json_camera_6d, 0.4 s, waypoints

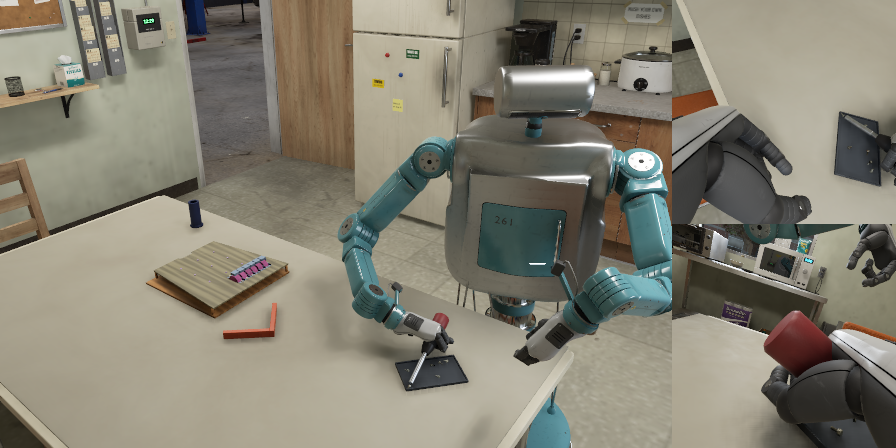R 265 309 1404, 57 70 44, 62 -2 -78, 0, tips 35 65 102, 20 39 66, 5 39 65. L 379 242 1149, -8 30 95, 64 -71 28, 14, tips 15 -26 124, 15 -68 125, 7 -44 74. Base. Camera 899, -3 -90 -43
{"right": {"position": [0.265, 0.309, 1.404], "rotation": [0.538, -0.718, 0.442, 0.623, -0.016, -0.782], "gripper": 0.000, "thumb": [0.035, 0.065, 0.102], "index": [0.020, 0.039, 0.066], "middle": [0.005, 0.039, 0.065]}, "left": {"position": [0.379, 0.242, 1.149], "rotation": [-0.760, -0.636, 0.133, 0.644, -0.711, 0.282], "gripper": 0.014, "thumb": [0.015, -0.026, 0.124], "index": [0.015, -0.068, 0.125], "middle": [0.007, -0.044, 0.074]}, "base": [0.000, 0.000, 0.000]}

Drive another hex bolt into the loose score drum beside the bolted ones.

{"right": {"position": [0.266, 0.305, 1.405], "rotation": [0.539, -0.716, 0.444, 0.623, -0.016, -0.782], "gripper": 0.000, "thumb": [0.034, 0.065, 0.102], "index": [0.021, 0.048, 0.057], "middle": [0.006, 0.047, 0.057]}, "left": {"position": [0.379, 0.242, 1.149], "rotation": [-0.760, -0.636, 0.133, 0.644, -0.711, 0.282], "gripper": 0.014, "thumb": [0.015, -0.027, 0.124], "index": [0.015, -0.068, 0.125], "middle": [0.006, -0.044, 0.074]}, "base": [0.000, 0.000, 0.000]}
